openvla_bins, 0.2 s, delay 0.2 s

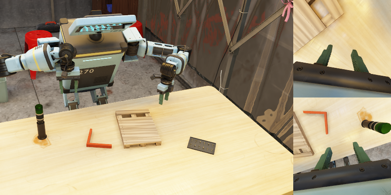R -391 -35 1617, -7 85 51, -96 8 -27, 58. L 101 16 1903, -9 84 53, 57 -40 72, 52. Base. Camera 1150, 9 -84 -54

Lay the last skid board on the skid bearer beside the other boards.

97 136 118 125 160 147 133 128 128 128 128 128 128 120 128 128 128
